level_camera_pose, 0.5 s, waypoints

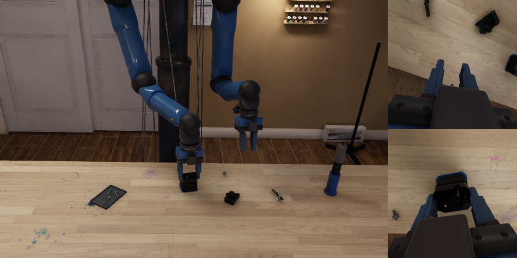R 4 820 1129, 1 100 0, -98 1 -22, 57. L 226 726 1187, 5 98 -21, -97 0 -23, 30. Base. Camera 877, 1 48 88, 100 -3 0
R501705532501600500402501478057 L557681547505598479403500477030 B500500500

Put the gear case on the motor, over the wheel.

R501706532501600500402501478047
